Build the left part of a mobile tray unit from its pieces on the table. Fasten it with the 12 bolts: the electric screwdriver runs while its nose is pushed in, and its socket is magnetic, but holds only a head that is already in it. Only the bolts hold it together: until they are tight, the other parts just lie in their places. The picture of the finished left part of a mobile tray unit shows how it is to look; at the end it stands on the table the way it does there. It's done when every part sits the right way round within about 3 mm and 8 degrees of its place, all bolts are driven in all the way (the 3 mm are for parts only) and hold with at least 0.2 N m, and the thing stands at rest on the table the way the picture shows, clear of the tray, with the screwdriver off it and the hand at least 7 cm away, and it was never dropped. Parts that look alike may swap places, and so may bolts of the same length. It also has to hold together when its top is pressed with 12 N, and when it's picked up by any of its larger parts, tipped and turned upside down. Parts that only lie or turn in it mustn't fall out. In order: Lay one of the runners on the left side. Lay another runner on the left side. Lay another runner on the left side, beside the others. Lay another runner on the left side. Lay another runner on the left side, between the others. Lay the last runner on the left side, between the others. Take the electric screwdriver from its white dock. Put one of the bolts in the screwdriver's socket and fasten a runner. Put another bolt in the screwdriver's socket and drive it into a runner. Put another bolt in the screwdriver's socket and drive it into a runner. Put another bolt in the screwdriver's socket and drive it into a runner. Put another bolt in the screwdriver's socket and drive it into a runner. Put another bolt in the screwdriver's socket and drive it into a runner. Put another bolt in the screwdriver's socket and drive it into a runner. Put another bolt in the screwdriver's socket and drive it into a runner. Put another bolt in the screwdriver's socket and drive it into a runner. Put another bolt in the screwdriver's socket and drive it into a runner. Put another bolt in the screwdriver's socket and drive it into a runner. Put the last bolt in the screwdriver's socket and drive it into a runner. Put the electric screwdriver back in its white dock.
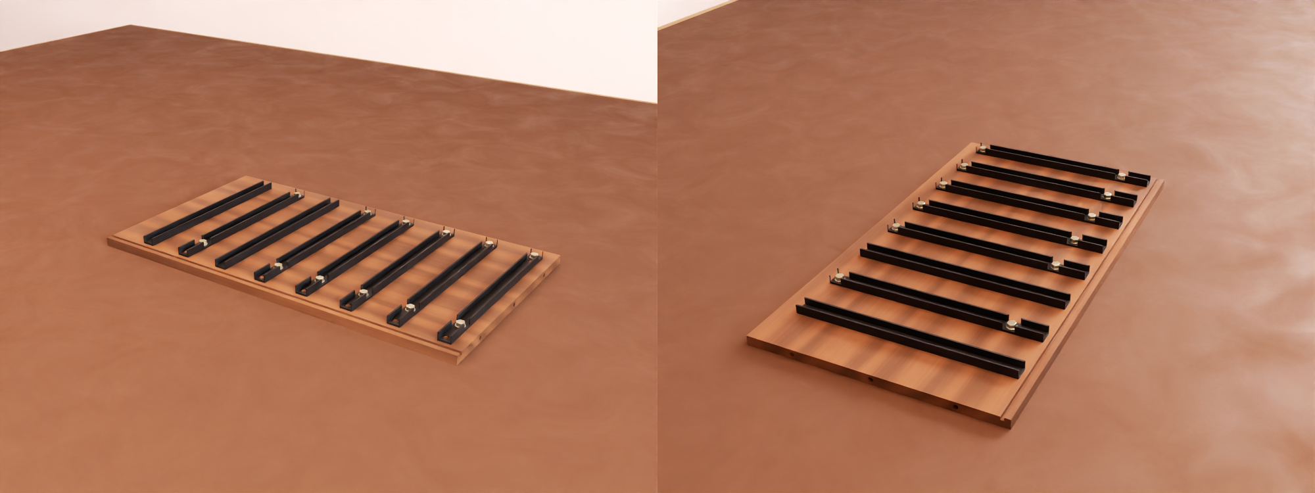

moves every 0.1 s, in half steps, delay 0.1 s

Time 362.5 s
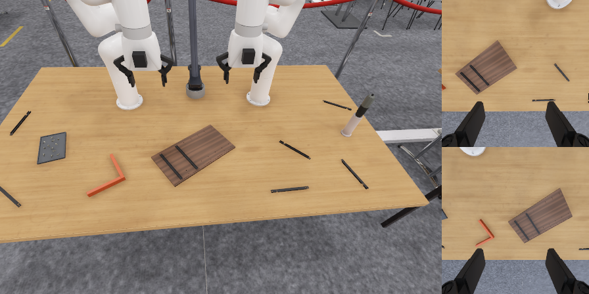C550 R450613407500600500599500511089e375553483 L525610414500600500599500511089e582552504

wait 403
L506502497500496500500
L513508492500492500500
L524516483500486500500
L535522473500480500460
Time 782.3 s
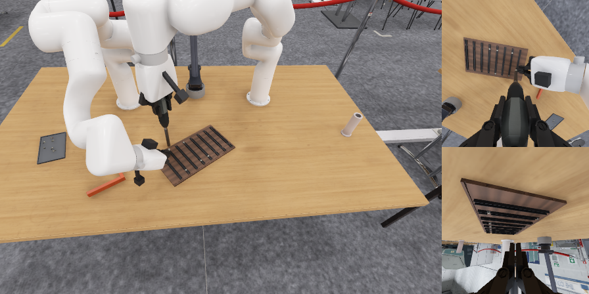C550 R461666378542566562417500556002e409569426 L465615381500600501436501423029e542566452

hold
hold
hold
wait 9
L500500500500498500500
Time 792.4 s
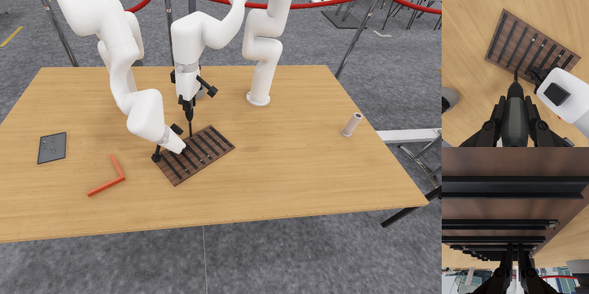C550 R475683402543583537435500576008e414557445 L480641417500600501463501407029e554549488

hold
hold
hold
hold
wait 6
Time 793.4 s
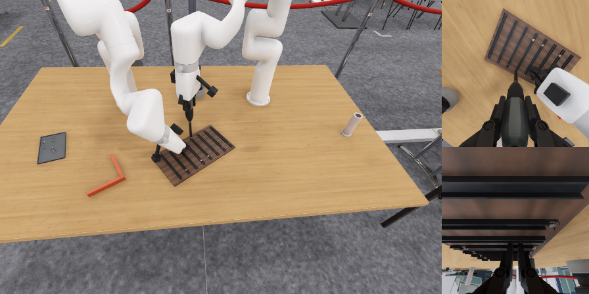C550 R475683402543583536435500576008e414557445 L480641417500600501463501407029e554549488

hold
hold
hold
hold
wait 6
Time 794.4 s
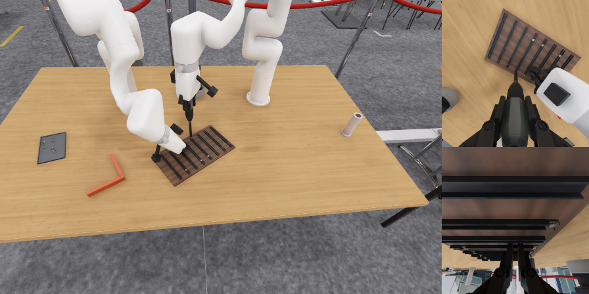C550 R475683402543583537435500576008e414557445 L480641417500600501463501407029e554549488

R500502500 L498502500
L498504500
R498504502 L498506500
R499506504 L498504500
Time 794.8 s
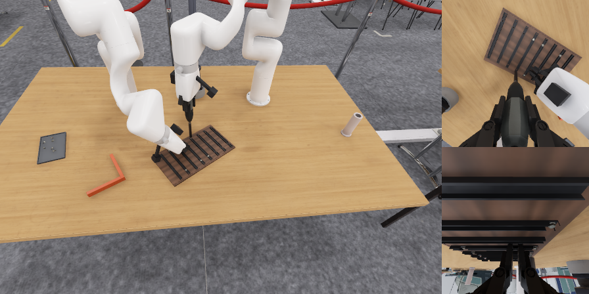C550 R475683402543583536435500576008e414558445 L480642417500600501463501407029e553549487

R499510504 L500504500
R499512506 L500502500
L500502498
hold
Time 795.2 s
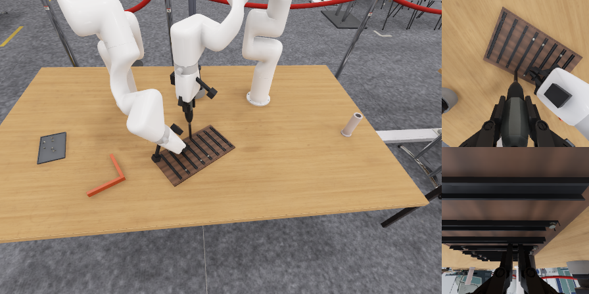C550 R475683402543583536435500576008e414557445 L480643417500600501463501407029e553549487

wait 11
L500498500
hold
hold
hold
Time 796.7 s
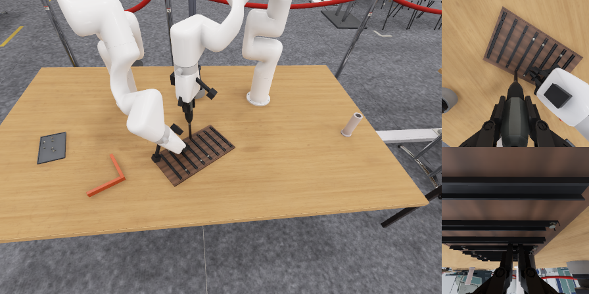C550 R475683402543583536435500576008e414557445 L480643417500600501463501407029e553549486

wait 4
L500500500
L502506502
L502514504
L502514504
L502516504
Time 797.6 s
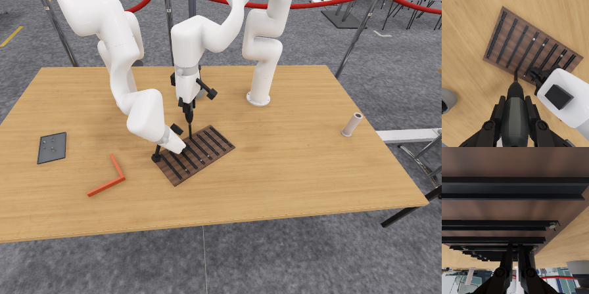C550 R475683402543583536435500576008e414557445 L480644417500600501463501407029e553549486

hold
L502512504
hold
L504512503
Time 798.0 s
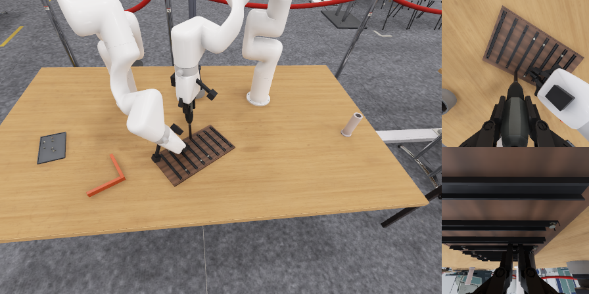C550 R475683402543583536435500576008e414557445 L480644417500600501463501407029e553549486

hold
L502512504
L502512504
hold
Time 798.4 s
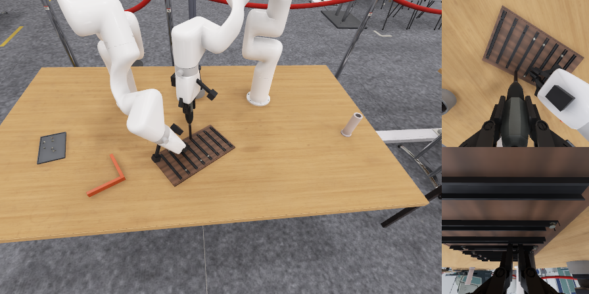C550 R475683402543583536435500576008e414557445 L480644417500600501463501407029e553549487

L502512504
hold
L502512504
L502514504
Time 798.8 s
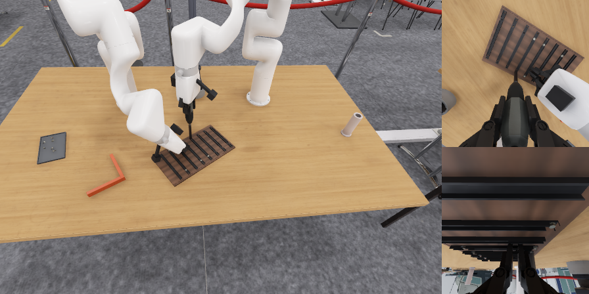C550 R475683402543583536435500576008e414557445 L480645417500600501463501407029e553549487

hold
hold
hold
hold
